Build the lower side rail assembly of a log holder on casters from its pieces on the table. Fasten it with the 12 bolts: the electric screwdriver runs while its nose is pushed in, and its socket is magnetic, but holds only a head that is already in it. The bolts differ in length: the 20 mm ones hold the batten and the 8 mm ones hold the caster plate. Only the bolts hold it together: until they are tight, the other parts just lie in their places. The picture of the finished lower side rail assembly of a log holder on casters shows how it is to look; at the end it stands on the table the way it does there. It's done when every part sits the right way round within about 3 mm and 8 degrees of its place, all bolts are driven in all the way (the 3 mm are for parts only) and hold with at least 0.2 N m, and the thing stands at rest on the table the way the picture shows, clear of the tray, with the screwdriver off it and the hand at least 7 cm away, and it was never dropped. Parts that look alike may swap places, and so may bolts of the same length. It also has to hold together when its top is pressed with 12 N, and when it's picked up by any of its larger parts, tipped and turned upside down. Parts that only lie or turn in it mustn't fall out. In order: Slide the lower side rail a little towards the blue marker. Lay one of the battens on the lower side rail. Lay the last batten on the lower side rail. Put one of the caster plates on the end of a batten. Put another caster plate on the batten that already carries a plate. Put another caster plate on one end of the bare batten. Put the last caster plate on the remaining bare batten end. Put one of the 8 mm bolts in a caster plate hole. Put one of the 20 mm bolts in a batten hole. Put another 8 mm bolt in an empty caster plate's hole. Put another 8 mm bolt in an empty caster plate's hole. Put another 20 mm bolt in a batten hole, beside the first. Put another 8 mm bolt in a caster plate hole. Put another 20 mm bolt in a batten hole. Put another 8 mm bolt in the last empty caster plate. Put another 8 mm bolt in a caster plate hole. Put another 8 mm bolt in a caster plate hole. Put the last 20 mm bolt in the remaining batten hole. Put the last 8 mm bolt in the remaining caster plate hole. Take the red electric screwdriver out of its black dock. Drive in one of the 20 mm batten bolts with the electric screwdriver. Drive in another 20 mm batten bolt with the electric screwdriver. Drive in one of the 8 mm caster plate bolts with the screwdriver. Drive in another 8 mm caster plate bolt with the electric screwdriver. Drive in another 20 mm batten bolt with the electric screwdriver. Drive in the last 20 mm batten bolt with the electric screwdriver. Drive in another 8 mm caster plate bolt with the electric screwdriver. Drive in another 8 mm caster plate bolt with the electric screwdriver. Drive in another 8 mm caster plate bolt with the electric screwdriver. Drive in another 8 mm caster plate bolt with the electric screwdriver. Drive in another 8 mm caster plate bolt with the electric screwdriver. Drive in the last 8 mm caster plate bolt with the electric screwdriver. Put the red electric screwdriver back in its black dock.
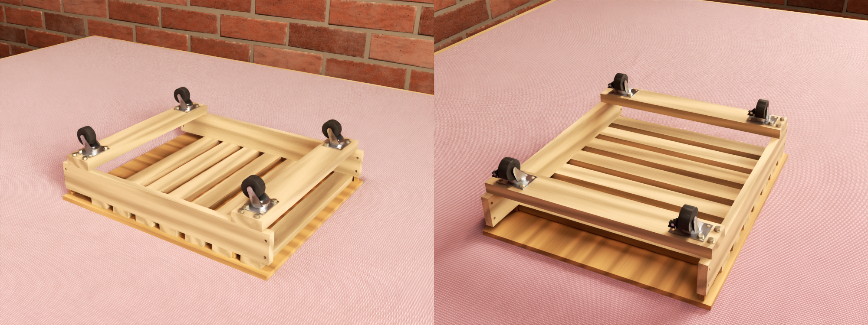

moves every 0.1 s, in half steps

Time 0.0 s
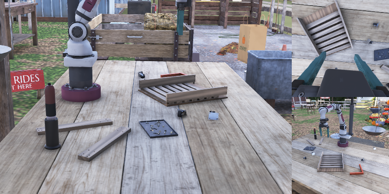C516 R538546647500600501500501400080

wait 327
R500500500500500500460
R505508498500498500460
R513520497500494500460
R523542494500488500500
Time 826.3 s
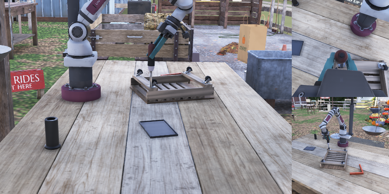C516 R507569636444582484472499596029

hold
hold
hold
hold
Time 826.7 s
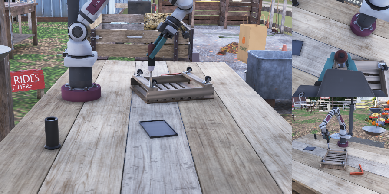C516 R507569636444582484472499596029

hold
hold
hold
hold
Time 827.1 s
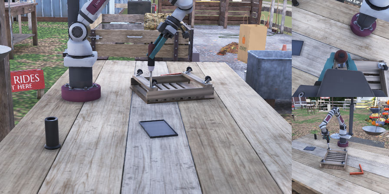C516 R507569636444582484472499596029

hold
hold
hold
hold
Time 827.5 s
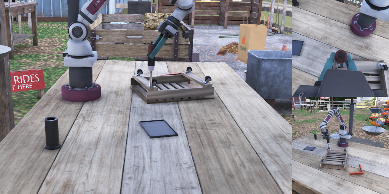C516 R507569636444582484472499596029

hold
R496496500499500497500
R484458501498500486500
R475430497499500475500
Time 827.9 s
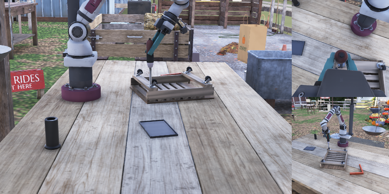C516 R505564636451586484472502596029

R485446486500498482500
R500478469504494493500
R507496441506488496500
R509498418506484492500
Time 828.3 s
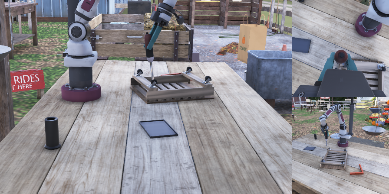C516 R504560627458590485467500594029

R509496404507482490500
R506494398504480491500
R497494392502478492500
R490494388502478492500
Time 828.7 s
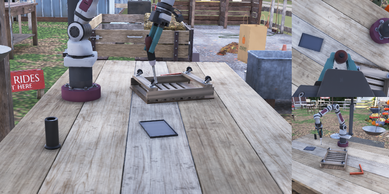C516 R505559605467593484453499589029

R482498387500480491500
R475500387497480492500
R471498392495478496500
R467496395495478496500
